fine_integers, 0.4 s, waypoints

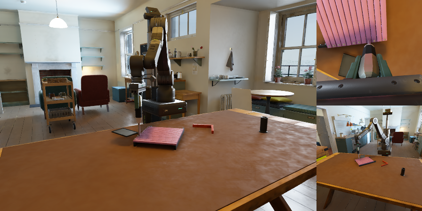R 436 -422 201, 0 -1 -100, 67 -74 1, 33. Base. Camera 1463 -921 415, -84 51 -19, 52 85 -1
43573,-42216,20116,29275,11199,-2,3269,0,0,0

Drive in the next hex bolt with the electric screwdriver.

43540,-42138,19639,29313,11191,13,27,4,-11,0
